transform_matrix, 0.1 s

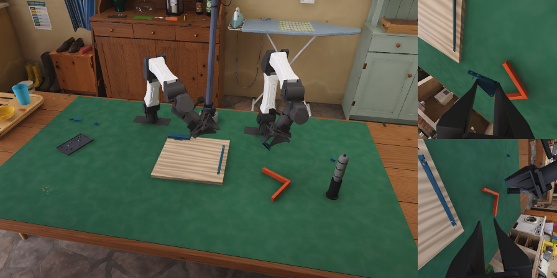R 371 99 196, 1 79 -61, 0 61 79, 22. L 343 314 137, 33 -39 -86, -10 89 -44, 32. Camera 1441 267 916, -80 -15 -58, -18 98 0
right matrix: -1.000 -0.003 0.011 0.371 0.007 0.608 0.794 0.099 -0.010 0.794 -0.608 0.196; gripper: 0.022
left matrix: -0.937 -0.102 0.334 0.343 -0.235 0.890 -0.389 0.314 -0.257 -0.444 -0.859 0.137; gripper: 0.032

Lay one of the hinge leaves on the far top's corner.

right matrix: -1.000 0.001 0.010 0.370 0.008 0.608 0.794 0.100 -0.005 0.794 -0.608 0.196; gripper: 0.021
left matrix: -0.931 0.169 0.323 0.351 -0.004 0.880 -0.474 0.286 -0.364 -0.443 -0.819 0.144; gripper: 0.022
